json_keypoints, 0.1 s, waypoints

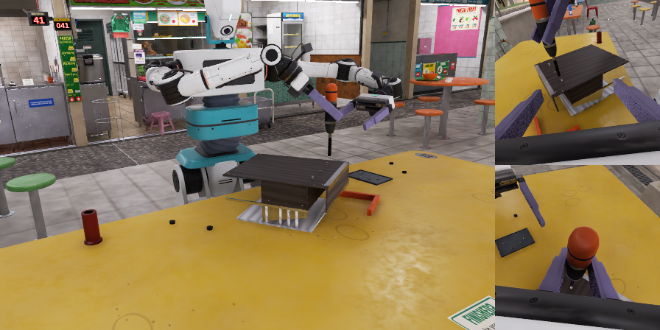R 589 152 294, 35 65 -68, 88 -47 0, 34. L 486 286 238, 20 -91 -36, -98 -21 0, 128. Base. Camera 1543 -577 500, -87 40 -29, 42 91 -4
{"right": {"points": [547.4, 74.4, 375.6, 565.0, 164.8, 294.2, 612.6, 139.4, 294.1]}, "left": {"points": [462.8, 395.3, 281.1, 414.0, 270.3, 238.1, 558.5, 301.3, 237.9]}, "base": [0.0, 0.0, 0.000]}

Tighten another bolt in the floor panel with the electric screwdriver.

{"right": {"points": [549.5, 75.9, 374.1, 581.0, 156.5, 290.4, 598.6, 147.1, 290.4]}, "left": {"points": [462.8, 395.2, 281.1, 414.0, 270.2, 238.1, 558.5, 301.2, 237.9]}, "base": [-0.3, 0.0, 0.000]}
